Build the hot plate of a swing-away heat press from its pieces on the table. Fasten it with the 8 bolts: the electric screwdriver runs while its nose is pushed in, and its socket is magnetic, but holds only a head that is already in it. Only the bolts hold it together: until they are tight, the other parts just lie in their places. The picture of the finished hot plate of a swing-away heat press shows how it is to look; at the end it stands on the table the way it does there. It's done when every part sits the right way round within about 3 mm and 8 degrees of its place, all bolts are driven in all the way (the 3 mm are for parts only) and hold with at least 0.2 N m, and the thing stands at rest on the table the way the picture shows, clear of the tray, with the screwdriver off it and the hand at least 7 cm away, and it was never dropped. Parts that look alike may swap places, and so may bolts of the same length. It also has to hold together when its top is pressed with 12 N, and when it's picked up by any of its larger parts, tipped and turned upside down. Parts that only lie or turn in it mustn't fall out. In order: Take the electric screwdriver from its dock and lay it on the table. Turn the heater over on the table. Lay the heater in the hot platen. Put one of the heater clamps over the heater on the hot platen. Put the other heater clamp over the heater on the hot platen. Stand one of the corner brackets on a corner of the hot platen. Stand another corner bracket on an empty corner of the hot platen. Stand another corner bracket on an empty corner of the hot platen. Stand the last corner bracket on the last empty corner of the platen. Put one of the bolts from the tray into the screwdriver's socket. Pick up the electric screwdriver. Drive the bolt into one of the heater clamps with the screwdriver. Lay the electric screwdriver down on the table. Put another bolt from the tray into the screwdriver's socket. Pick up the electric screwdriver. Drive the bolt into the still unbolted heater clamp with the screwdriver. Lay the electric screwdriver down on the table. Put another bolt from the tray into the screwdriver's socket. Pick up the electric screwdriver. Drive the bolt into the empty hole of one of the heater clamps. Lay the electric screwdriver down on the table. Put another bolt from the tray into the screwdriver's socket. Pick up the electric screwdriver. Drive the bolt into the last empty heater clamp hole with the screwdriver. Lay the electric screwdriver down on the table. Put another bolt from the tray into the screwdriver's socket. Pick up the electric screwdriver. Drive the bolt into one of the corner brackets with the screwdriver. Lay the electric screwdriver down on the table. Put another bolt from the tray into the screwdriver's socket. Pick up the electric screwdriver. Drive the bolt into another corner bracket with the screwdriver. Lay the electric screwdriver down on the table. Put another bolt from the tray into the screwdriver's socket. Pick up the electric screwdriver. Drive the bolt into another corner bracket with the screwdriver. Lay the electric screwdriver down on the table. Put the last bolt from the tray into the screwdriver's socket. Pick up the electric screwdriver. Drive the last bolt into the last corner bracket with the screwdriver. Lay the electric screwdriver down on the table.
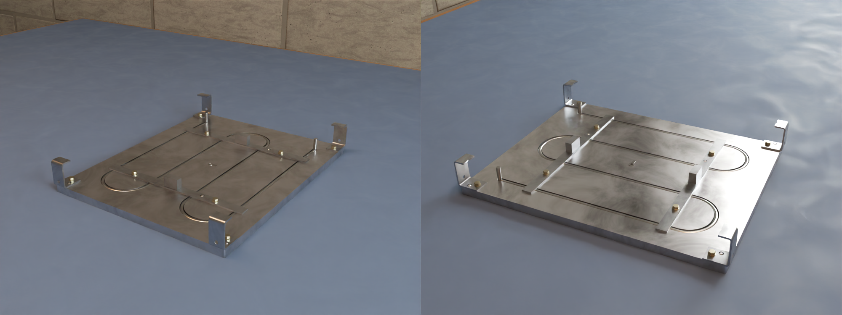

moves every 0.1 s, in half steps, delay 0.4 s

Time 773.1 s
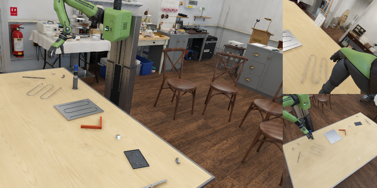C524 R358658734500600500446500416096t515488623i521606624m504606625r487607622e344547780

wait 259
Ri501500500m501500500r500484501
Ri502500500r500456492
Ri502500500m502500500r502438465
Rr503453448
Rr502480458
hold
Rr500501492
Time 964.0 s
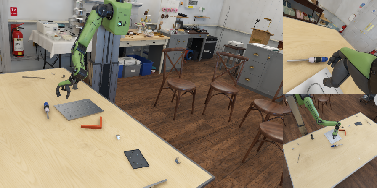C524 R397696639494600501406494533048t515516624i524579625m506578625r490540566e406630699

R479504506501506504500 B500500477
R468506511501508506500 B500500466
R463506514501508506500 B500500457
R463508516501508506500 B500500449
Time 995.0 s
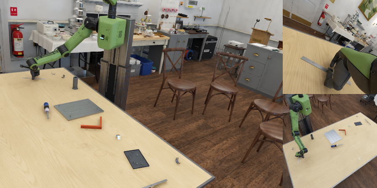C524 R300725763498599512489488599010t517529606i518565608m506544574r490540566e358659779

hold
Rt500505500i500495500
hold
Ri500495500
Rt500502500i501495500
Ri501495500
Rt500502500i501495500
Rt500497500i500495500
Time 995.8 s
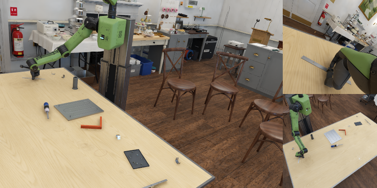C524 R300726763498599512489488599005t517532606i518561608m506544574r490540566e358659778

Rt500499499i500499499
Rt500503498i500498498m500500499r500500499
Rt501506498i501496497m500500497r500500497
Rt501507497i501494497
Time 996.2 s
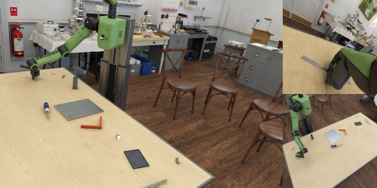C524 R300726763498599512489488599000t517534607i519556608m506544574r490540566e358659778

Rm500500497r500500497
Rt500507497i501493496m500500497r500500497
Rm500500497
Rt501507497m500500497r500500497
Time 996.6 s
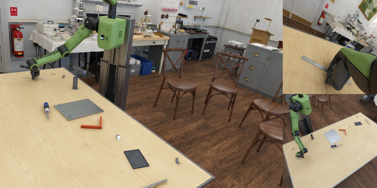C524 R300726763498599512489488599000t517535606i519554607m506544573r490540565e358659778

Rm500500497
Rm500500497r500501497
Rm500500497
Rm500500497r500501498
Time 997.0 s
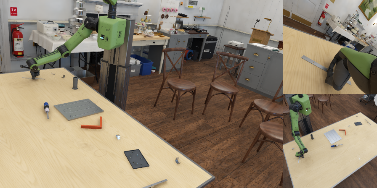C524 R300726763498599512489488599000t517535606i519554608m507544569r490540561e358659778

Rm500501498r500501498
hold
R500498500500500500500r500501499
R500492500
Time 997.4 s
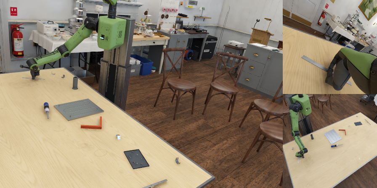C524 R300726763498599512489488599000t518535606i519554608m507544565r490541558e358659778

R500484500502500500500
R502478500
R502478502504500501500
R500480502
R498486500
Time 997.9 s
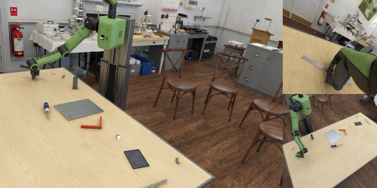C524 R300725763498599512489488599000t518535606i519554608m507545563r490543556e358659779

R500492498
hold
hold
hold
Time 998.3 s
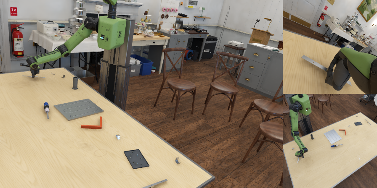C524 R301721763498599514489486598000t518535606i519554608m507545563r490543556e357659780

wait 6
Rt500507497
R500498500
hold
hold
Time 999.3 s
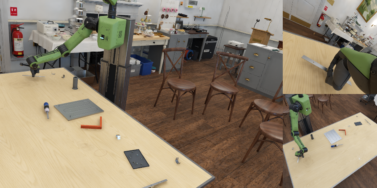C524 R301720763498599514489486598000t518535606i519554608m507545563r490543556e357659780

hold
hold
hold
hold
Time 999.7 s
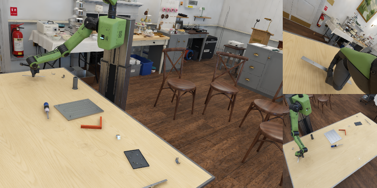C524 R300720763498599514489486598000t517535606i519554608m507545563r490543556e357659780

hold
R500500500
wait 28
R500496500
R502480500501494504500
R502462500501488508500
R500460500499480508500
R492470499499472504500i501493497
R488478498500466500500
R485482495500464498500
R483484493500464498500
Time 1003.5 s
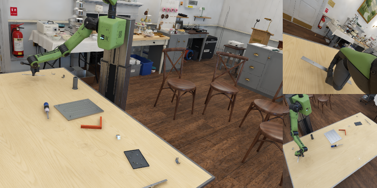C524 R300716763494599514485485598000t517535606i519554608m507545563r490543556e357659784

R483484491500464498500t501507496
R484484489500464498500
R482486487500464500500i501493496
R482488485500464500500
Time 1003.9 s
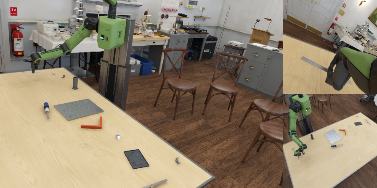C524 R298711763490599512464486592000t517535606i519554608m507545563r490543556e357658792

R485488483502464500500
R485488479502464500500
R482488477502464500500
R482490475502466500500
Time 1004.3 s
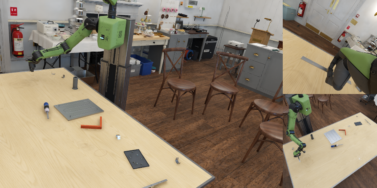C524 R295708761489599510441486579000t517535606i519554608m507545563r490543556e356656797

R484494473502466500500
R491496482500478500500
R497498493500490500500
hold
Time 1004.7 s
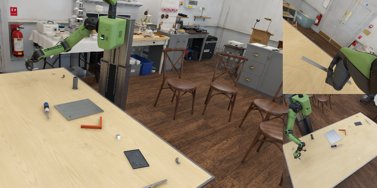C524 R291705757486599508422485561000t517535606i519554608m507545563r490543556e355654801

hold
hold
hold
R500498498 B500500502
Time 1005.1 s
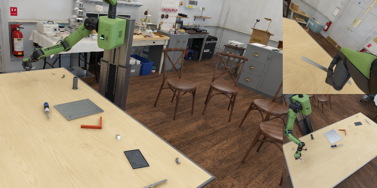C524 R288705753485599507413484547000t517535606i519554608m507545563r490543556e355653803

R501498492 B499500509
R505496481498496498500 B497500519
R507494469496492497500 B495500529
R511492461497490495500 B494500537
R513494460497490495500 B493500545
R513496460497490495500 B492500553
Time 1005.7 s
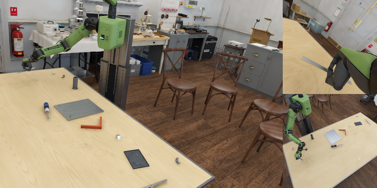C524 R289704750486599506412485546000t517535606i519554608m507545563r490543556e354653801

R513494462497490495500 B491499561
R516496466497492495500t501507497 B489499568
R517496470497492495500 B488499572
R516496476498492498500 B488499576
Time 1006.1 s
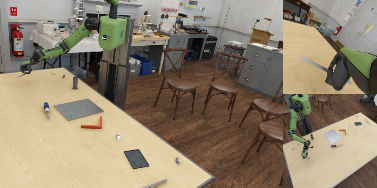C524 R297703726488599501405488529000t517535606i519554608m507545563r490543556e355655789

R514496480498494498500 B488499581
R513498482498494498500 B487499584
R513498486498496498500 B487499585
R510498491 B487499586
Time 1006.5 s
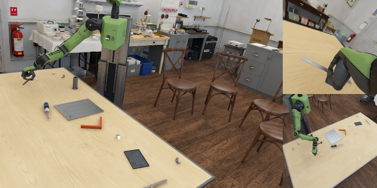C524 R317703693492600497400492504000t517535606i519554608m507545563r490543556e358657770

R507498495 B487499585
R502500498 B487499583
R498500502 B487499581
R493500505 B488499578
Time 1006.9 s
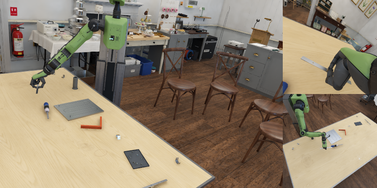C524 R347702664495600494403493476000t517535606i519554608m507545563r490543556e367658750

R489500506500502502500 B488499573
R485502507500504502500 B489499567
R478502508499506504500 B491499560
R472502509499508504500 B492499554
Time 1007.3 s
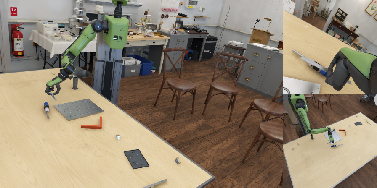C524 R379702646496600493411494454000t517535606i519553608m507545563r490543556e379658734

R470502509499508504500 B493499546
R468504511499508504500 B494500537
R463504512497510506500 B496500528
R461504512497510506500 B497500520
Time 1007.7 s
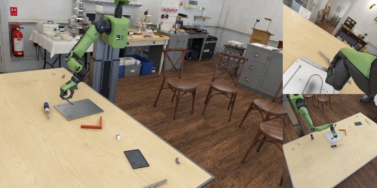C524 R403702638496600492420492441000t517535606i519553608m507545563r490543556e389657724

R462504510497510506500 B498500511
R462506510499510506500
R464506508499508506500
R474504508499506504500
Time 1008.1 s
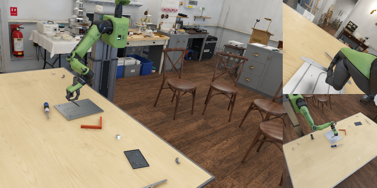C524 R412703637493599490422488438000t517535606i519553608m507545563r490543556e393655720

R485500506
hold
R498500500500500500500
R500500500
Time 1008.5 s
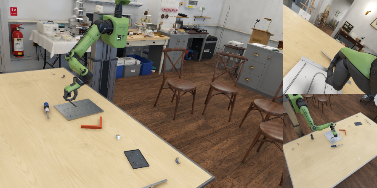C524 R406705639488599490420485442000t517535606i519553608m507545563r490543556e391653720

hold
Ri501493495
hold
hold
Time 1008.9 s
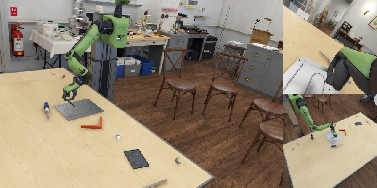C524 R404705639488599490419484443000t517535606i519553608m507545563r490543556e389653721

hold
R500502500
R500514500e500514500
R500528500e500530500
R502534500e500538500
R502528500
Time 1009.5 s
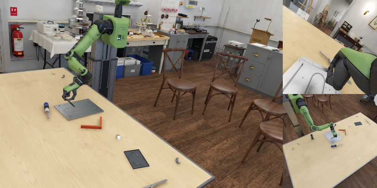C524 R404705639488599490419484443000t517535606i519553608m507545563r490543556e389653721

Re500516500
hold
hold
hold
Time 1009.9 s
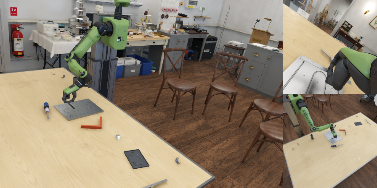C524 R404710640488599490419484443000t517535606i519553608m507545563r490543556e389658721

hold
hold
hold
hold
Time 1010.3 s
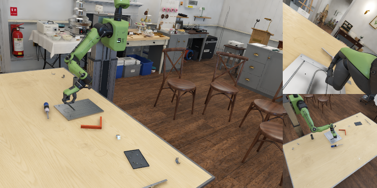C524 R405711640488599490419484443000t517535606i519553608m507545563r490543556e389660721

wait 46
R500502500
R504510503500498498500
R507520505502496498500
R511530508505494497500
R513534508505494495500
R509532506
R504526503503498496500
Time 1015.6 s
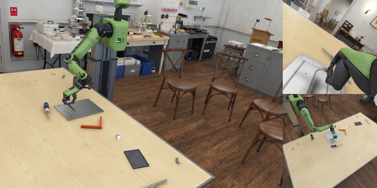C524 R405713640488599490420485442000t517535606i519553608m507545563r490543556e390660721

R502520500
R500516500502500498500
hold
hold
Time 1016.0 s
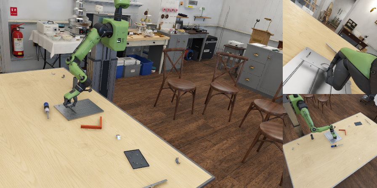C524 R407719641492599493421489439000t517535606i519553608m507545563r490543556e391662723

hold
hold
hold
hold
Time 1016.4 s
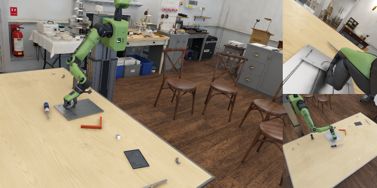C524 R407722641493600494421490439000t517535606i519553608m507545563r490543556e393663723

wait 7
R502502500
R502504498
hold
hold
hold
hold
R500500500
hold
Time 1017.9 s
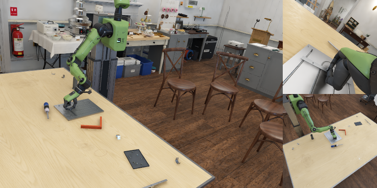C524 R407723641493600494421491439000t517535606i519553608m507545563r490543556e393663723

hold
R500502500500500500500
R500504500
R502506502
R500506502
R500504500500500500500
R500504500
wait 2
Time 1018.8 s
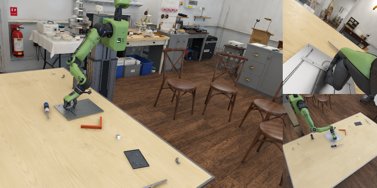C524 R407723641493600494421491439000t517535606i519553608m507545563r490543556e393664723

hold
Rt501506498i501494497
Rt500502499i500498499
Rt500499500i500501500
Rt500498500i500502500
Rt500496501i499503500
Rt500495501i499504500
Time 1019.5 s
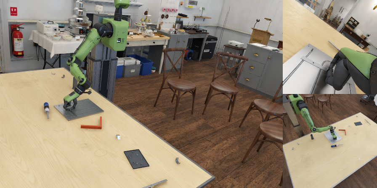C524 R407723641493600494421491439000t517535606i519554608m507545563r490543556e393664723

Rt500493501i499508500m500499504r500499504
Rt500497500m500498507r500498506
Rt500501500m500498507r500498508
Rm500500506
